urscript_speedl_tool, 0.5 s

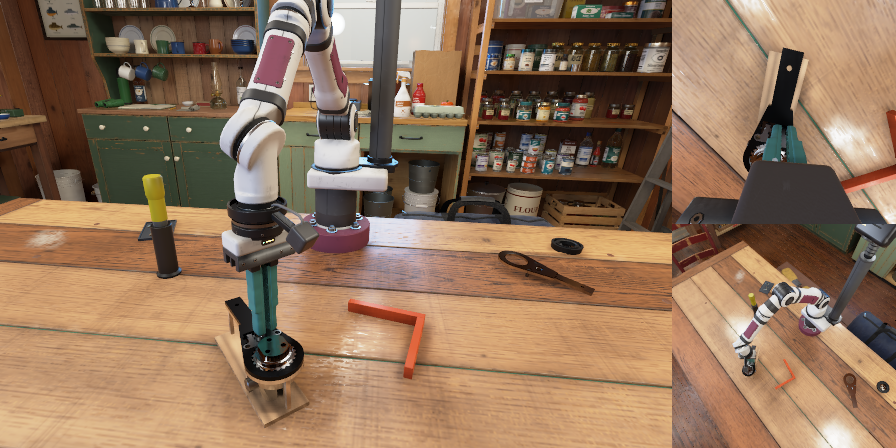R -93 318 422, -1 100 -1, 75 1 66, 6. Camera 395, 0 38 93, 100 -1 0

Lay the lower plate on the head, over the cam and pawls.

speedl(in_tool([0.000, 0.000, 0.000, 0.00, 0.00, -0.01]), a=5)
rq_move(223)
